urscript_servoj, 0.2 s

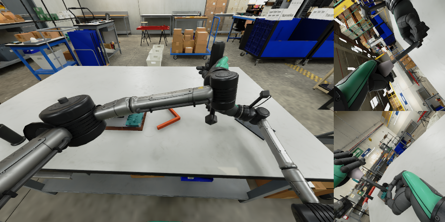R joints 36 29 -7 79 120 -71 11, 566 -150 127, -33 94 7, 94 34 0, 0, tips 17 39 107, 19 51 108, 6 45 63, -10 43 56, -22 42 51. L joints 92 4 -78 97 0 -82 -11, 613 -114 259, 88 45 -15, -45 89 5, 0, tips 16 -63 116, 22 -47 118, 4 -31 116, -9 -36 73, -23 -36 70. Torso joints 153. Base. Head 2 29. Camera 199 2 435, 73 2 -68, 3 -100 -1
servoj([0.6333, 0.4974, -0.1181, 1.3835, 2.0897, -1.2462, 0.1969]) # right
rq_move(255) # right
set_thumb([0.017, 0.039, 0.107]) # right
set_index([0.019, 0.051, 0.108]) # right
set_middle([0.006, 0.045, 0.063]) # right
set_ring([-0.010, 0.043, 0.056]) # right
set_little([-0.022, 0.042, 0.051]) # right
servoj([1.6116, 0.0777, -1.3641, 1.6940, -0.0047, -1.4303, -0.1873]) # left
rq_move(255) # left
set_thumb([0.016, -0.063, 0.116]) # left
set_index([0.022, -0.047, 0.118]) # left
set_middle([0.004, -0.031, 0.116]) # left
set_ring([-0.009, -0.036, 0.073]) # left
set_little([-0.023, -0.036, 0.070]) # left
set_torso([0.153])
set_base([0.000, 0.000, 0.0000])
set_head([0.0265, 0.5047])

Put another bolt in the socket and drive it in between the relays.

servoj([0.6334, 0.4979, -0.1190, 1.3858, 2.0898, -1.2461, 0.1989]) # right
rq_move(254) # right
set_thumb([0.020, 0.053, 0.098]) # right
set_index([0.023, 0.039, 0.099]) # right
servoj([1.5991, 0.1579, -1.3559, 1.7530, 0.0226, -1.2620, -0.2205]) # left
rq_move(254) # left
set_thumb([0.024, -0.073, 0.110]) # left
set_index([0.019, -0.036, 0.112]) # left
set_middle([0.004, -0.032, 0.116]) # left
set_ring([-0.010, -0.040, 0.066]) # left
set_little([-0.021, -0.039, 0.059]) # left
set_base([0.000, 0.000, 0.0001])
